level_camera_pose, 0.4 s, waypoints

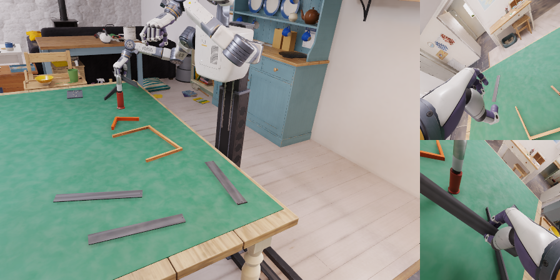R -551 613 1996, 10 99 2, -69 8 -72, 0, tips 17 42 122, 23 57 125, 7 56 124, -11 43 56, -22 42 51. L -215 250 1276, -10 99 -10, 73 14 67, 35, tips 16 -12 112, 15 -80 111, 6 -43 75, -10 -40 66, -21 -39 60. Base. Camera 733, 3 46 89, 100 -6 0
R362653749510599502431508428000t500500500i500500500m500500500r500500500l500500500 L446563569490599490573514567035t500500500i500500500m500500500r500500500l500500500 B500500500

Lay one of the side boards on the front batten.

R380649735520598504432517429000t502519491i497489495m499492496 L461573566482597483576524560032t500498497i500501499m500500499l500499500
